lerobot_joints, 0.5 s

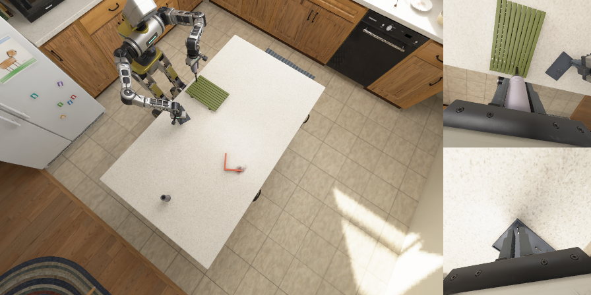R joints 89 48 -111 82 92 -68 94, 498 -297 32, 0 0 -100, -87 -50 0, 10. L joints 104 10 -81 76 101 -104 64, 459 3 293, -1 0 -100, -6 -100 0, 34. Torso joints 363. Base. Camera 1066 -690 1364, -13 27 -95, 85 53 4
{"right_j1.pos": 88.8, "right_j2.pos": 47.9, "right_j3.pos": -110.7, "right_j4.pos": 82.0, "right_j5.pos": 92.2, "right_j6.pos": -68.2, "right_j7.pos": 93.8, "right_grip.pos": 9, "left_j1.pos": 103.6, "left_j2.pos": 9.9, "left_j3.pos": -81.4, "left_j4.pos": 75.6, "left_j5.pos": 100.7, "left_j6.pos": -103.9, "left_j7.pos": 64.5, "left_grip.pos": 31, "t1.pos": 363.2, "forward.pos": 0.0, "left.pos": 0.0, "turn_left.pos": 0.0}

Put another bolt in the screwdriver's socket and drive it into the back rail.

{"right_j1.pos": 87.5, "right_j2.pos": 46.8, "right_j3.pos": -111.1, "right_j4.pos": 83.1, "right_j5.pos": 91.0, "right_j6.pos": -67.3, "right_j7.pos": 98.3, "right_grip.pos": 9, "left_j1.pos": 103.7, "left_j2.pos": 9.9, "left_j3.pos": -81.3, "left_j4.pos": 75.6, "left_j5.pos": 100.8, "left_j6.pos": -104.0, "left_j7.pos": 64.5, "left_grip.pos": 22, "t1.pos": 363.3, "forward.pos": 0.0, "left.pos": 0.0, "turn_left.pos": 0.0}
